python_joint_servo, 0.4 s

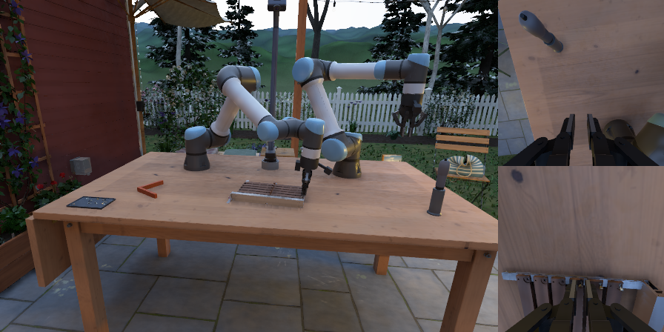R joints 46 39 81 114 90 142, 432 163 44, -9 -8 -99, 99 -11 -8, 11. L joints -54 -28 119 91 90 -61, 338 573 290, -1 0 -100, -13 -99 0, 18. Camera 1563 52 470, -95 -11 -28, -12 99 1
right.servo_j([0.808, 0.688, 1.413, 1.982, 1.570, 2.482])
right.gripper.move(0.011)
left.servo_j([-0.938, -0.495, 2.081, 1.586, 1.572, -1.069])
left.gripper.move(0.018)

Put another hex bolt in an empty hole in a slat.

right.servo_j([0.726, 0.537, 1.604, 2.091, 1.556, 2.421])
right.gripper.move(0.015)
